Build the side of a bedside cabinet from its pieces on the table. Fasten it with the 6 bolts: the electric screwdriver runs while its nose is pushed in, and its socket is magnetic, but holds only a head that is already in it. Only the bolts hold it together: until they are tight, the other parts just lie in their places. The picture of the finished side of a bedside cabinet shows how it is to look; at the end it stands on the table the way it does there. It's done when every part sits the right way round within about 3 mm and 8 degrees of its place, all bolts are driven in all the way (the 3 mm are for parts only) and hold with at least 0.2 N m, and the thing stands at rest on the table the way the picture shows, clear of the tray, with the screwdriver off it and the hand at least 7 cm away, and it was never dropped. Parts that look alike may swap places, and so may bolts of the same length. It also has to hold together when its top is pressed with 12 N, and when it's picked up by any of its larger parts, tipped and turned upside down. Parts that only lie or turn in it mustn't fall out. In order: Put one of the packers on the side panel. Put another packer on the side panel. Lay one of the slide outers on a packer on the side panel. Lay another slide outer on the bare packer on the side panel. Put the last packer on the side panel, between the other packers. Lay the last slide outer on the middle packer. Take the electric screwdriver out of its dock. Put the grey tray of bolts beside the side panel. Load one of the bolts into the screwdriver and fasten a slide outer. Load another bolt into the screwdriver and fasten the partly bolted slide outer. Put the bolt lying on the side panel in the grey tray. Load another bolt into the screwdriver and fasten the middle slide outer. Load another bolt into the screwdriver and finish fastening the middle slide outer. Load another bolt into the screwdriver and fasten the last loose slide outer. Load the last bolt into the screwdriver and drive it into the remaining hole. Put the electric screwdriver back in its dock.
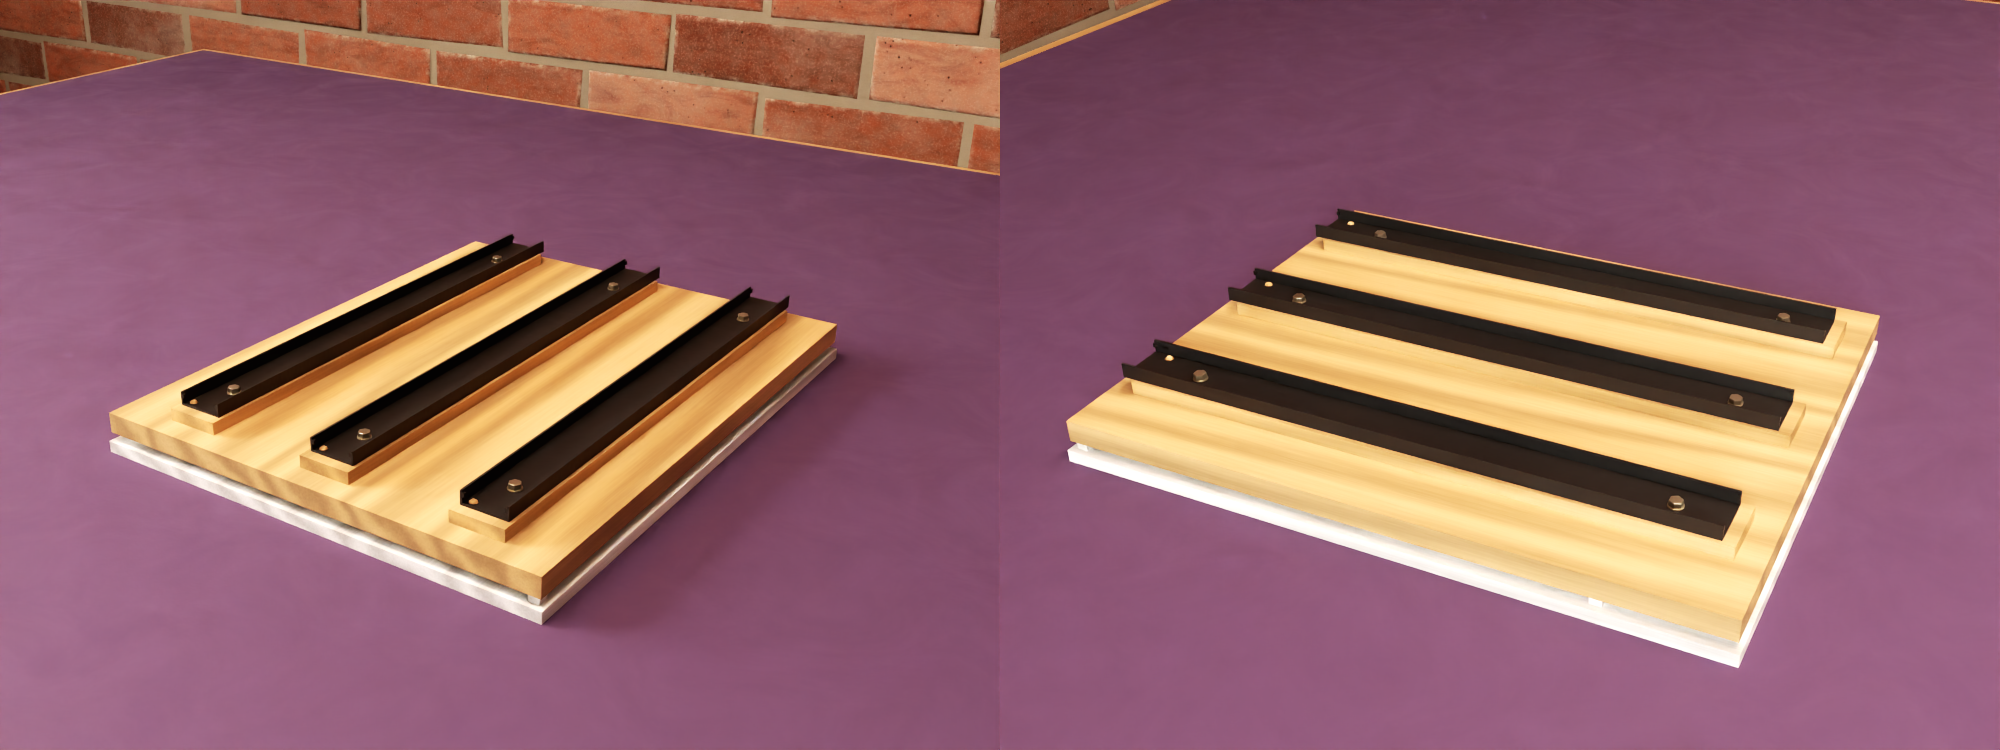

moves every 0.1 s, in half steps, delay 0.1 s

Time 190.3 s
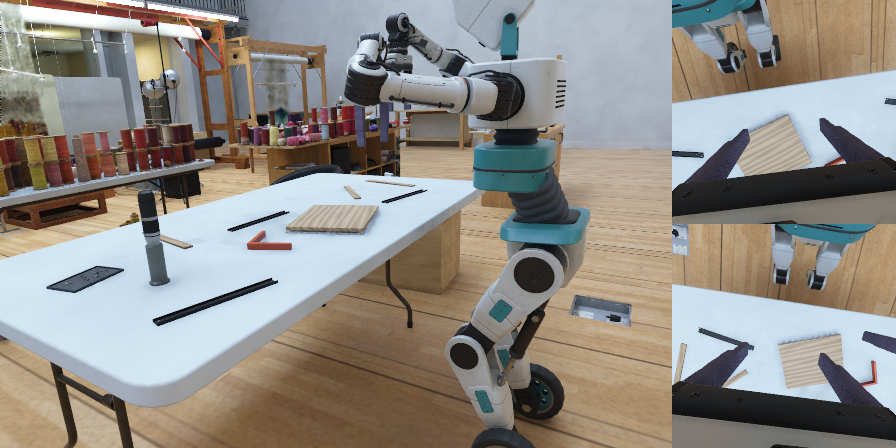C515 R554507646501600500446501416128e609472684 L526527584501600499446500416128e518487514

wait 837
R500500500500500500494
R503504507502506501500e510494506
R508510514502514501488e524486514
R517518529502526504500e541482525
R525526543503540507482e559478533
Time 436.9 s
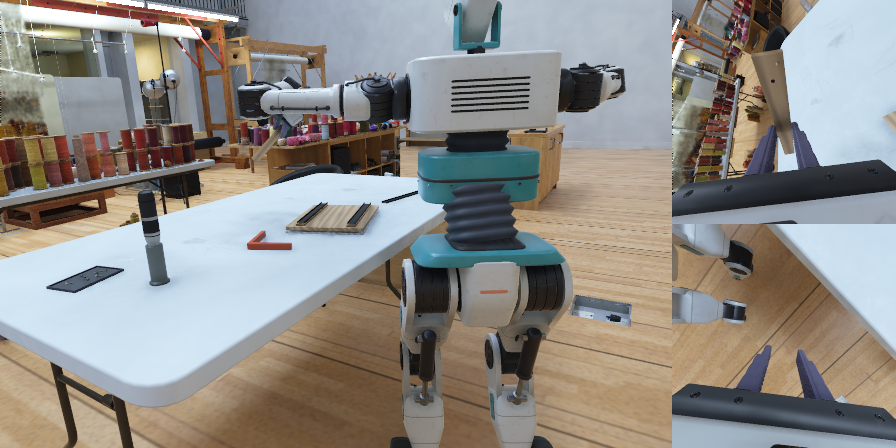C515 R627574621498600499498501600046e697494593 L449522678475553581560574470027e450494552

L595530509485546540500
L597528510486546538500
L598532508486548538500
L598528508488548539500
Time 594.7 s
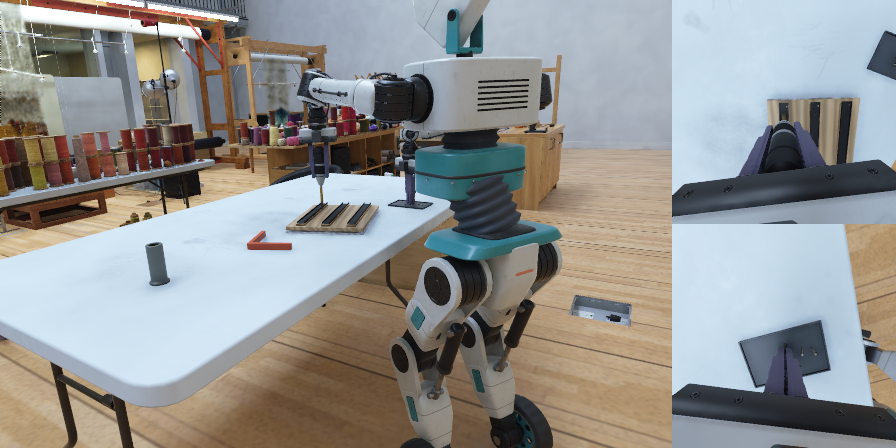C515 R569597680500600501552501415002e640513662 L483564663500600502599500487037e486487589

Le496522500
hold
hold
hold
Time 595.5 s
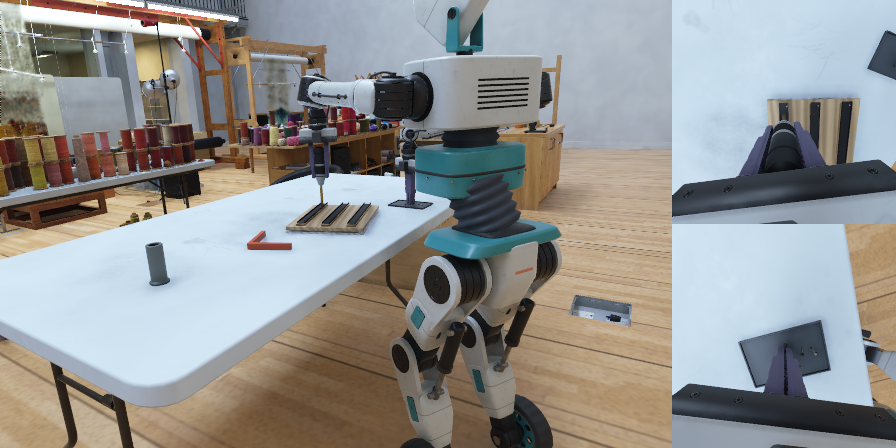C515 R569597680500600501552501415002e640513662 L483564663500600502599501488037e485490589

L498510499
hold
hold
hold
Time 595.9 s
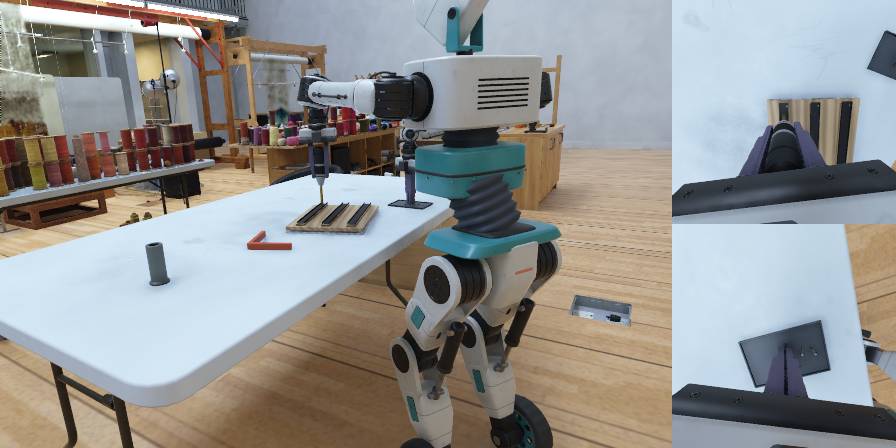C515 R569597680500600501552501415002e640513662 L483564663500600502599500488037e485490589

hold
L501512498
hold
hold
hold
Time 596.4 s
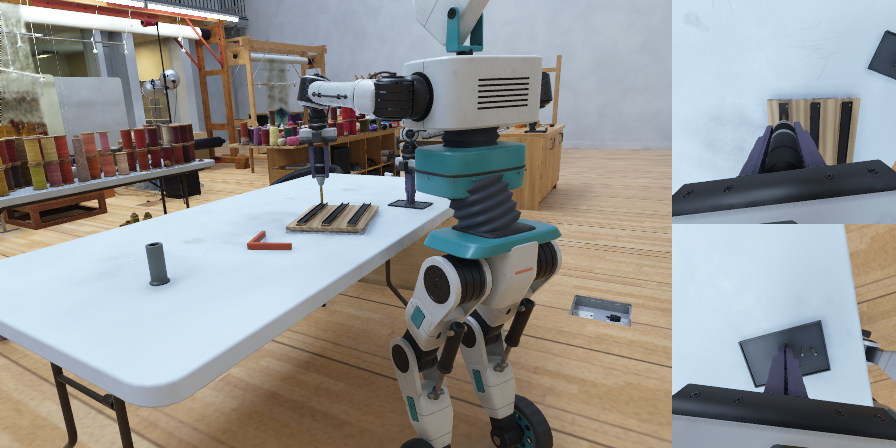C515 R569597680500600501552501415002e640513662 L483564663500600502599501488037e485490589

hold
hold
hold
hold
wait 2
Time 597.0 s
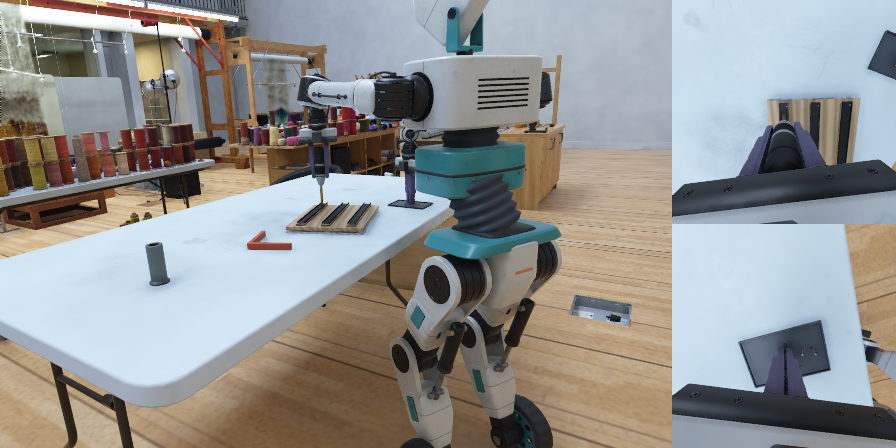C515 R569597680500600501552501415002e640513662 L483564663500600502599500488037e485490589

hold
hold
hold
hold
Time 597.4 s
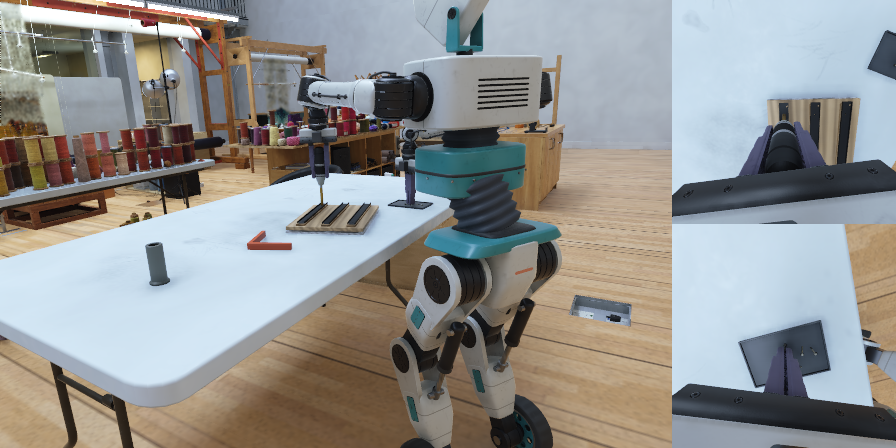C515 R569597680500600501552501415002e640513662 L483564663500600502599500488037e485490589

hold
hold
hold
hold
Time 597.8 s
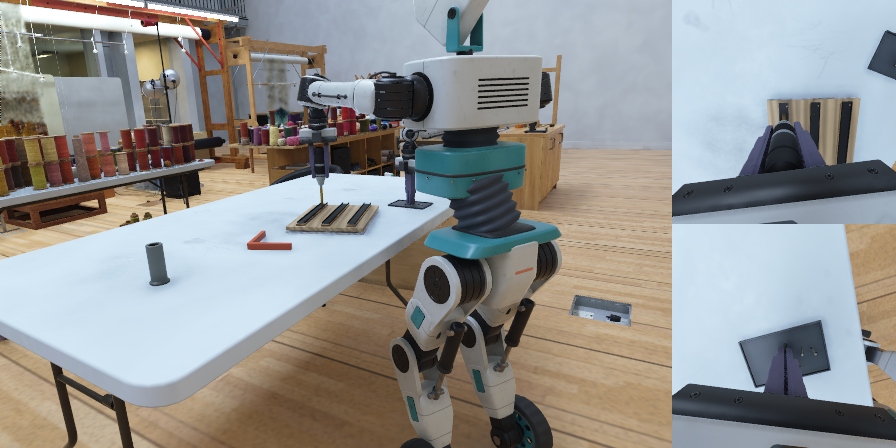C515 R569597680500600501552501415002e640513662 L483564663500600502599500488037e485490589

hold
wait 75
R500502500 L498508499
R500496500 L498504499
R502486501 L501498498
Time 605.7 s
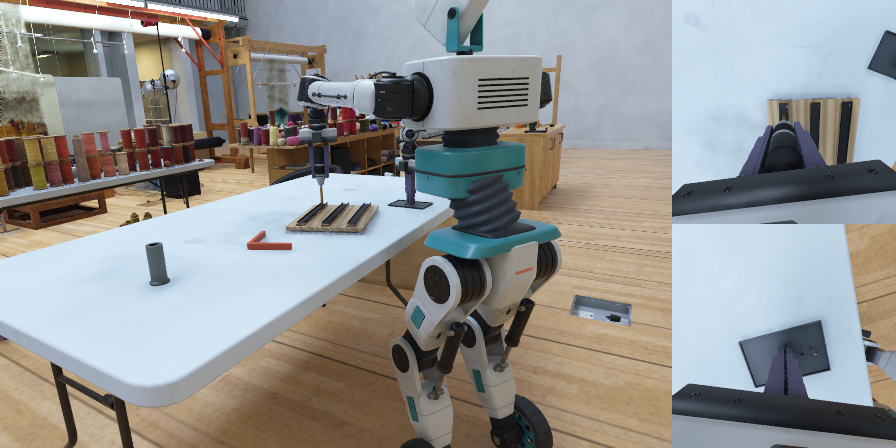C515 R569597680500600501552501415002e640513662 L483564663500600502599500487037e485490589

R499472502 L501488498
R497464501499496502500 L505478496
R496462495497486505500 L517462491
R491464492497474510500 L535450488
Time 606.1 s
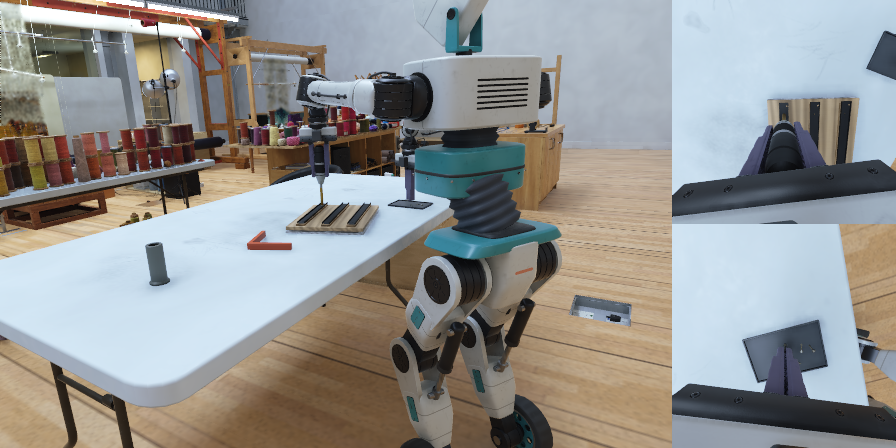C515 R568592680500600500553500415002e641510663 L483562663500600501599501487037e485488589

R486476489494460517500 L552452487
R480486486494448525500 L566454484
R477492484496440530500 L576454478
R474494482498434534500 L583454475
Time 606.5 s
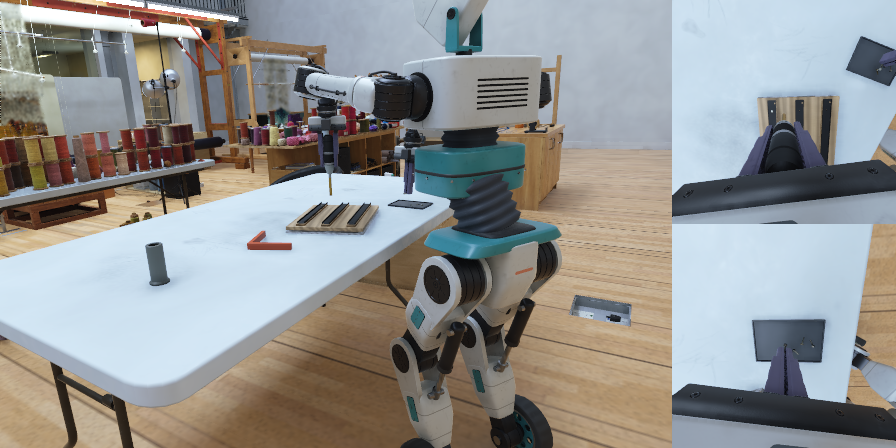C515 R565586678488599495575506434002e646509663 L494552660500600501599501487037e484482587

R475496483502434536500 L584454476
R475494483505434538500 L583454475498500499500
R475494483507436542500 L582458477
R475494483512438542500 L575466480
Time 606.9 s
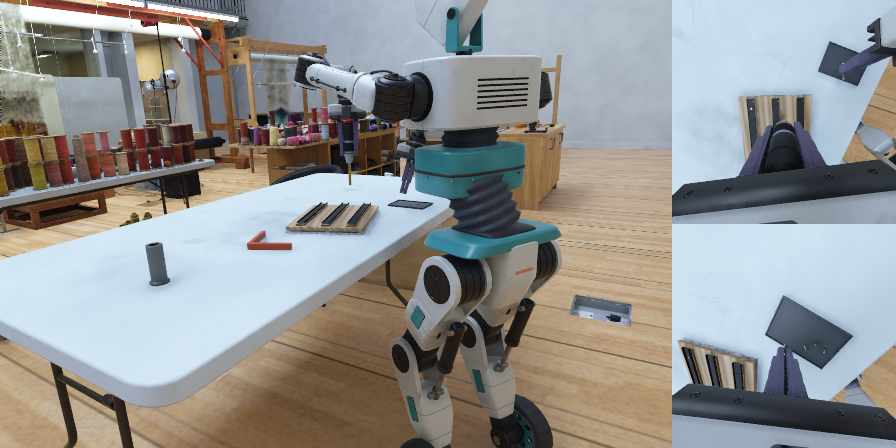C515 R560584674467593484593529479002e652514661 L512542655499600501599501488037e485475586

R475494483517440545500 L562478482
R475492483519442546500 L546492486
R475492483522444548500 L526504492
R477492484527446549500 L512512496
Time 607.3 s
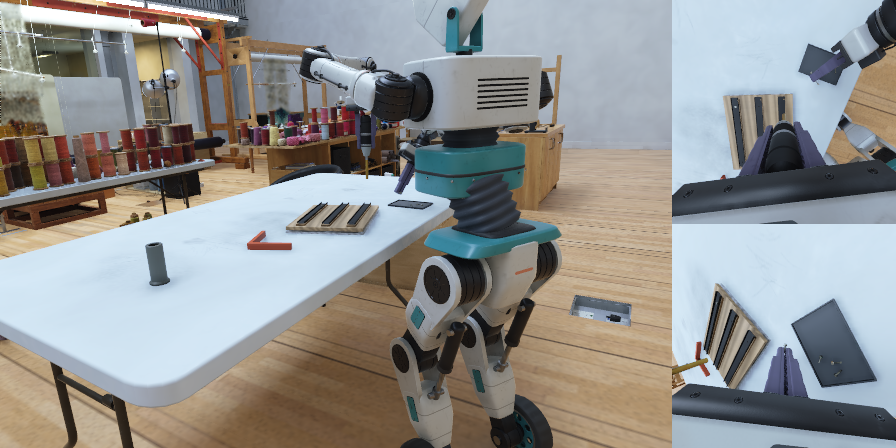C515 R554583670447580473577559525002e658520658 L526538651500600501599501487037e489471587

R477492484528450550500 L505514499
R475492483530454551500 L500510500
R476490481533456553500
R478490482537458555500
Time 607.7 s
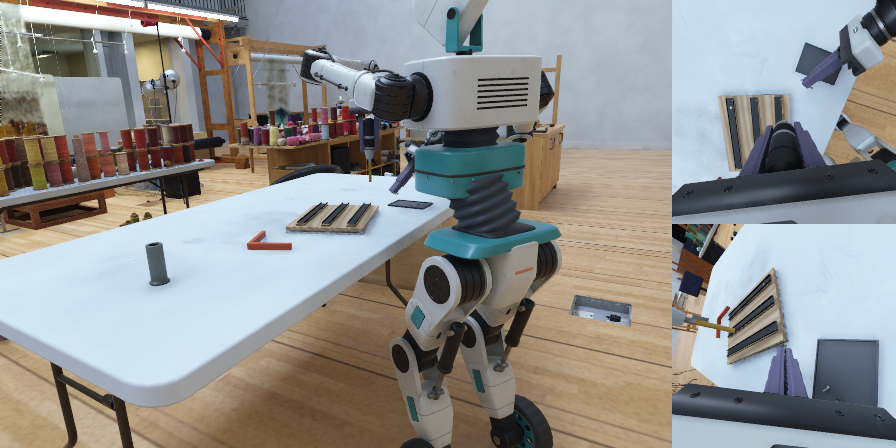C515 R548581666431563465534571561002e660529654 L528541650500600500599500487037e489473588

R479490485539462556500
R479490485539466556500
R479490485540472557500
R478488482542476558500
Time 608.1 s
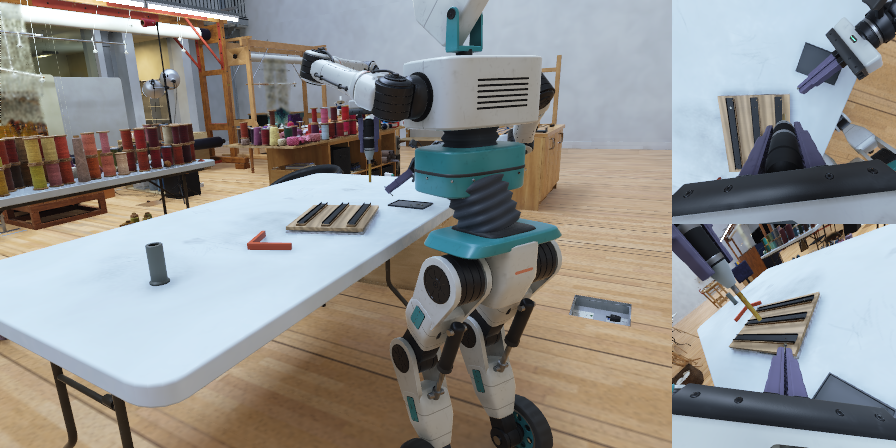C515 R543578662419540457480550584002e658542647 L528541650500600500599500487037e489473588

R478488482541480555500
R477490484538484549500
R475492483528488538500
R474494482519492526500
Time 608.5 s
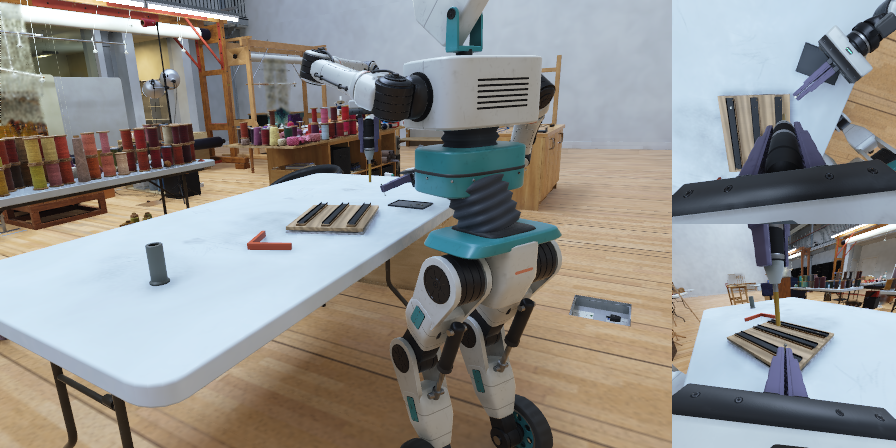C515 R539576659414521454457515589002e654549642 L528541650500600500599500487037e489473588

R471498482511496513500
R468498483504500505500
R472498485
R476500486
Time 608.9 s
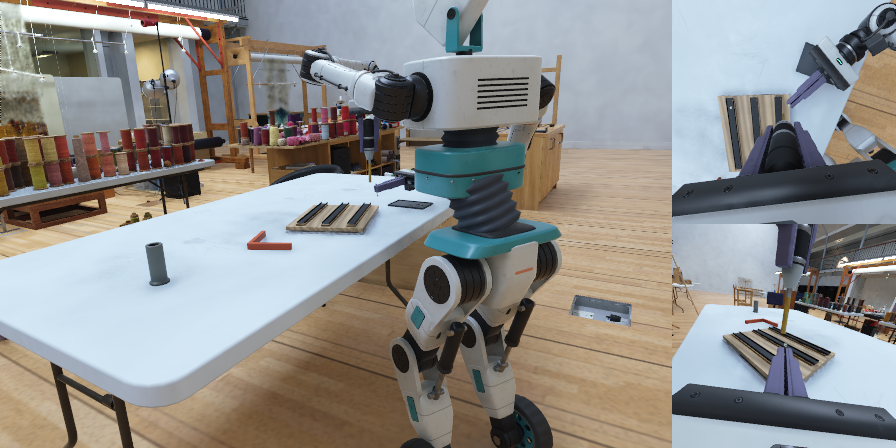C515 R531575655413514453452501588002e648552640 L528541650500600500599500487037e489473588

R484500492
R491500495
R497500498
hold
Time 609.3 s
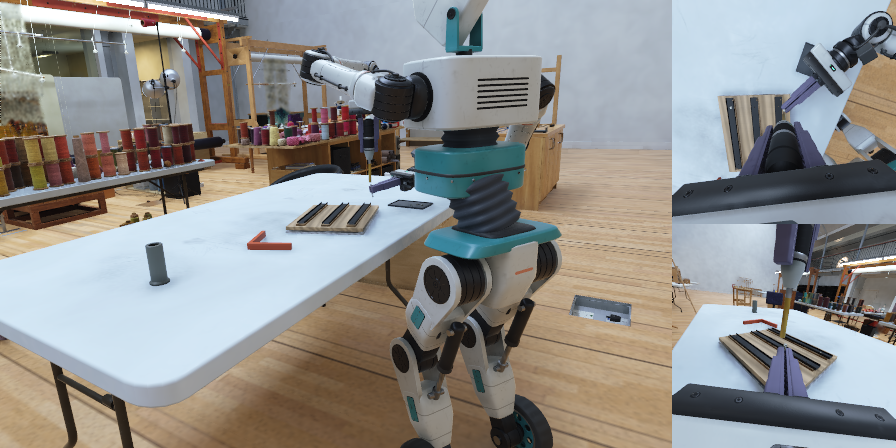C515 R528575653413514453453501588002e646552640 L528541650500600500599500487037e489473588

hold
R500498500502500501500
hold
hold
hold
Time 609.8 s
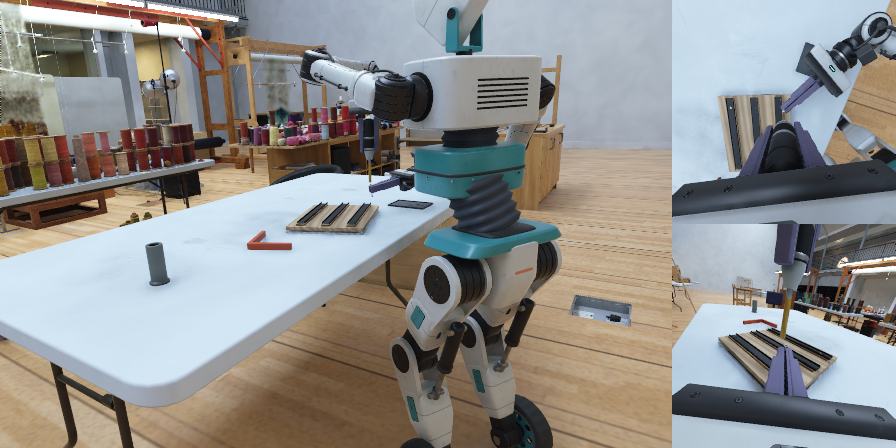C515 R528575653413514453453500588002e646552640 L528541650500600500599500487037e489473588

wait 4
L502498501
L502500504
L501502505
L502504508
L502506508
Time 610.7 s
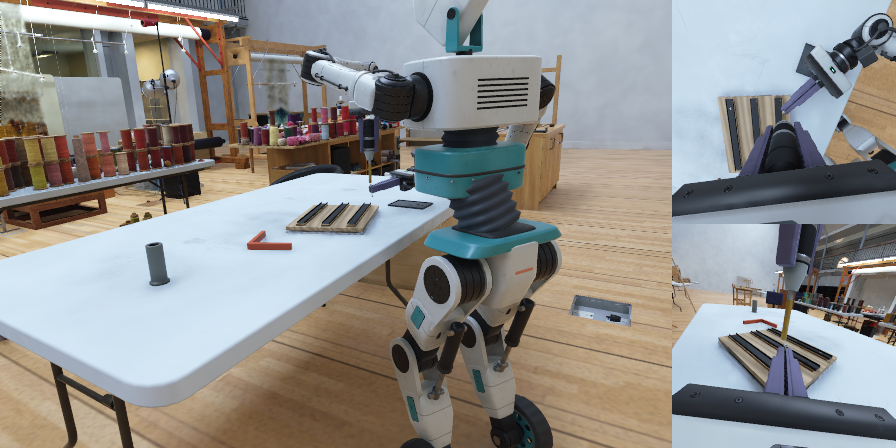C515 R528575653413514453453500588002e646552640 L528542651500600500599500488037e489473588

L501504505
L501502503
L501502503
L499502502
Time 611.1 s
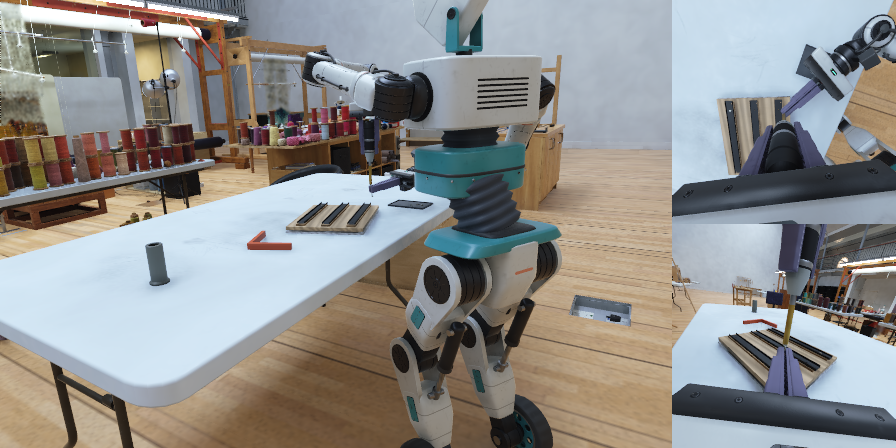C515 R528575653413514453453500588002e646552640 L528543653500600500599500487037e490474589

hold
L498500499
L499500497
L500500496
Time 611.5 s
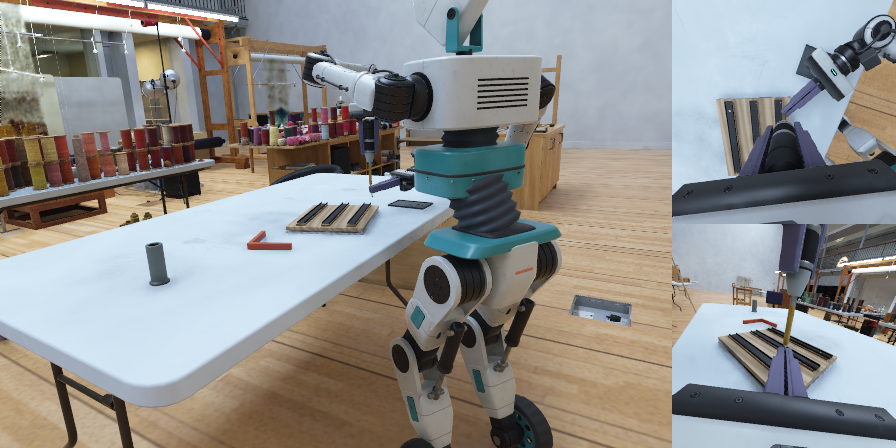C515 R528575653413514453453500588002e646552640 L528544653500600500599500487037e490474589

L504500498
R500496500 L503500502
L501500505
L498500503
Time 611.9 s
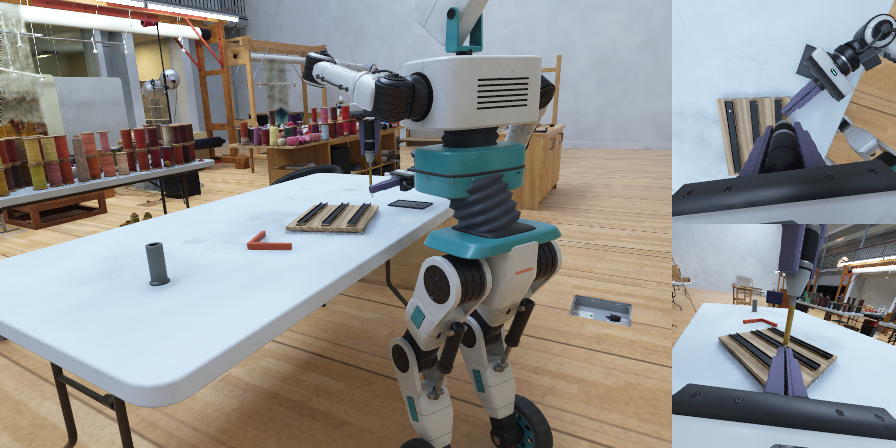C515 R528575653413515453453500588002e646552640 L528544653500600500599500487037e491474590

L496500500
L496500495
L500500493
L503502495
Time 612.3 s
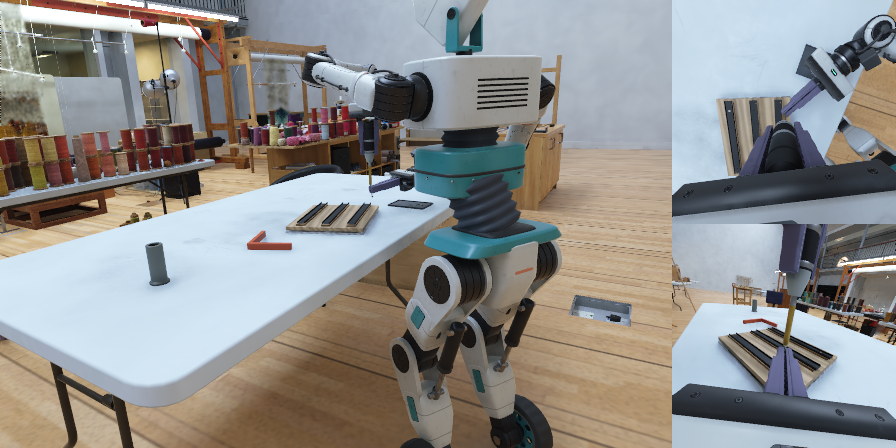C515 R528575653413515453453500588002e646552640 L528544652500600501599500488037e490475589

L502504501
L501504503500478500500
L501504503500436500500
L500502500500408500500
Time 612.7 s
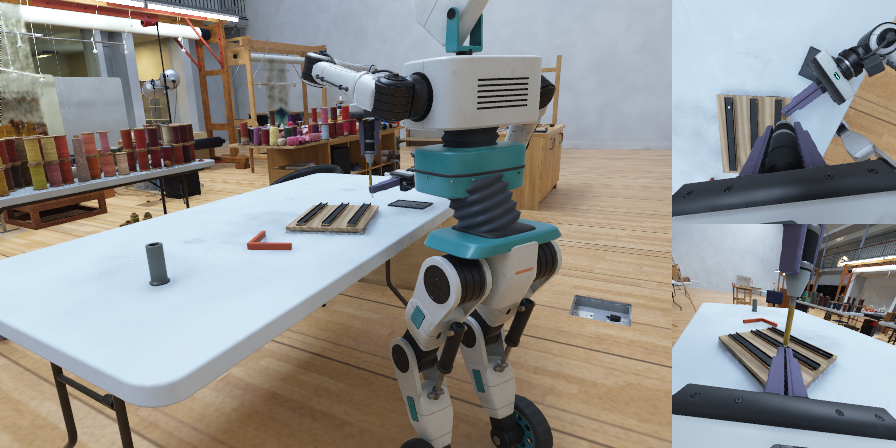C515 R528575653413515453453500588002e646552640 L528544652500600501600500501037e490474589

L500500500500402500500
L500500500500402500500
L500500500500400500500
L500500500500434500500
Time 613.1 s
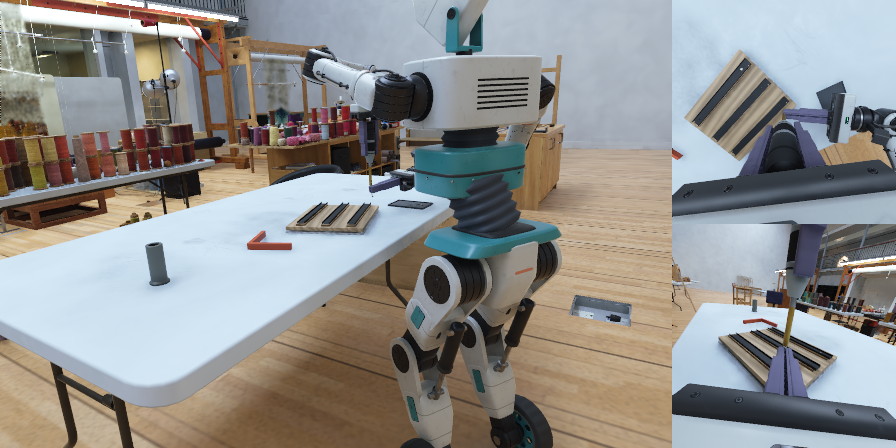C515 R528575653413515453453500588002e646552640 L529544653500600500572500569037e491472589

L503500499500496500500
hold
L500500500500492500500
L500500500500488500500
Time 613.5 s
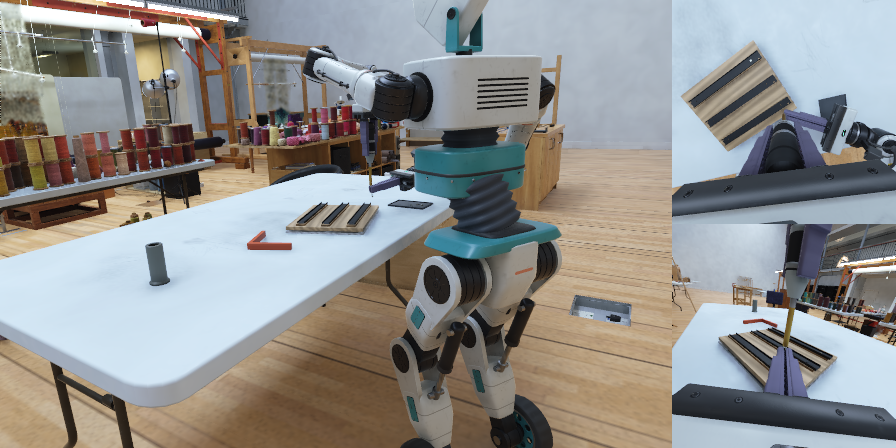C515 R528575653413515453452500588002e646552640 L529544653499600500562501578037e491471589

L500500500500514500500
L501500498500522500500
L500500500500502500500
L500500500500490500500
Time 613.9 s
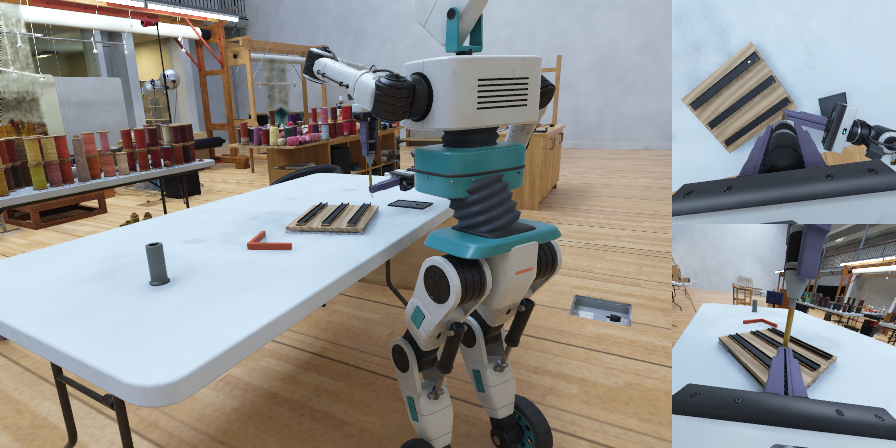C515 R528575653413514453452500588002e646552640 L529544653499600500566501575037e491472589

L500500500500492500500
hold
hold
hold
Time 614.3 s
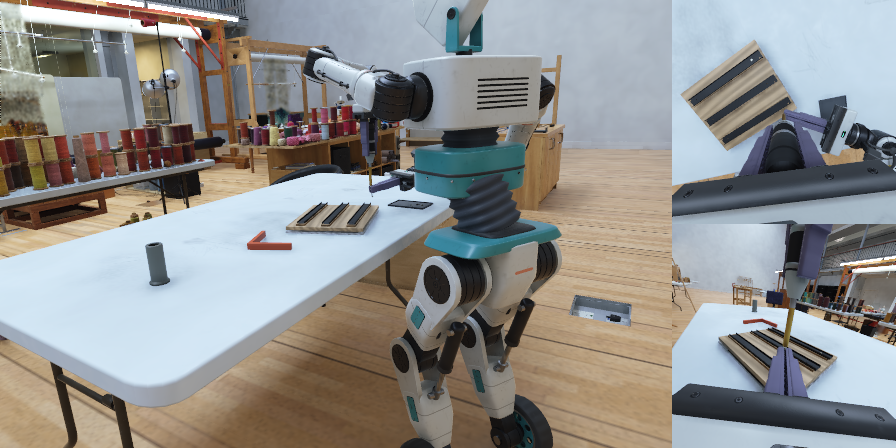C515 R528575653413515453453500588002e646552640 L529544653499600500562501579037e491472589

hold
hold
R500500500500500500514
R500500500500500500511
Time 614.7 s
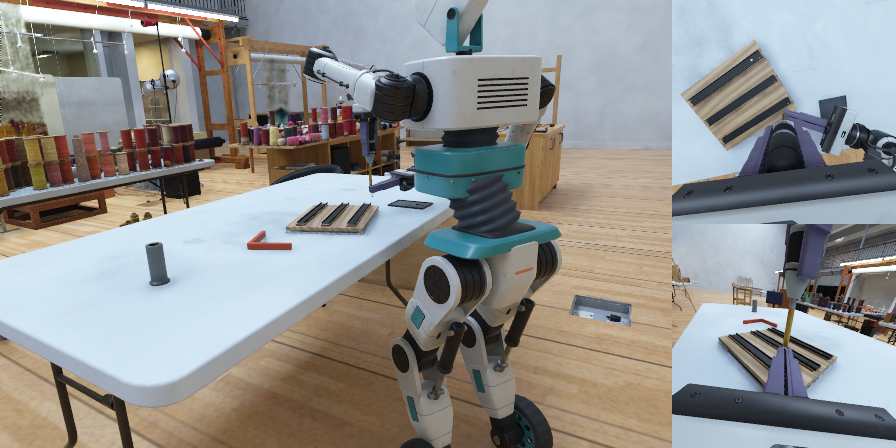C515 R528575653413515453453500588002e646552640 L529544653499600500562501579037e491472589

hold
hold
hold
R504502500
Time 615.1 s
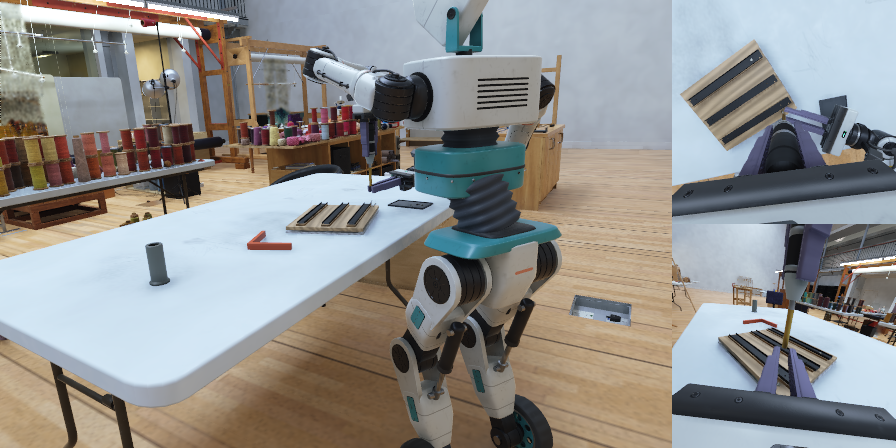C515 R528575653413514453453500588013e646552640 L529545653499600500562501579037e491472589

R510500503
R518500509
R523500512
R525500513
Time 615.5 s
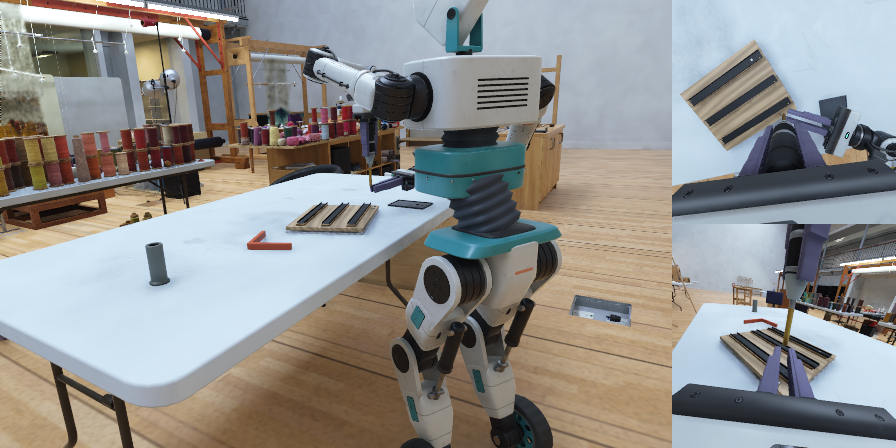C515 R531575655413514453453500588013e648552640 L529545653499600500562501579037e491472589

R525498513
R518498509
R510498506
R505500503
